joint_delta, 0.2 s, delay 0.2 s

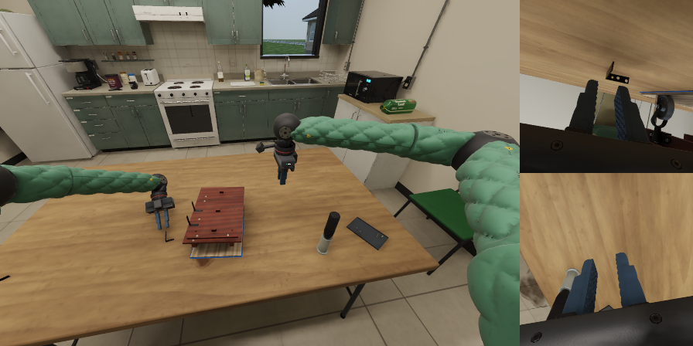R joints 88 50 -88 119 -91 91 -22, 675 -185 1042, 0 0 -100, 100 0 0, 22. L joints 90 37 -130 73 -42 97 33, 723 330 799, -80 -16 -58, 20 -98 0, 20. Torso joints 703. Base. Camera 152 -14 1477, 79 -13 -60, -16 -99 0

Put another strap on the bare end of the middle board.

R498500499500498498500500 L477508514513483483509497 T503 B500500500
